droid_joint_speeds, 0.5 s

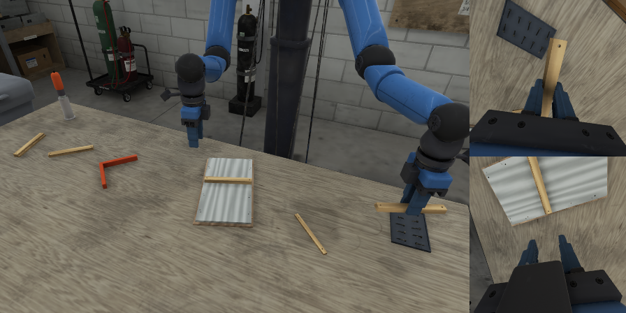R joints -15 29 82 0 -111 -90, 582 -78 171, -1 -1 -100, 97 26 -1, 40. L joints 30 47 48 0 -95 -98, 607 523 163, -1 -1 -100, 93 38 -1, 21. Torso joints 712. Base. Camera 1248 361 665, -74 -34 -58, -42 91 1

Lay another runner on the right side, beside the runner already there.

[-0.01, 0.00, 0.00, 0.00, 0.00, 0.01, 0.57, 0.00, 0.00, -0.01, 0.00, 0.01, -0.01, 1.00, 0.000, 0.003, -0.174, 0.000]
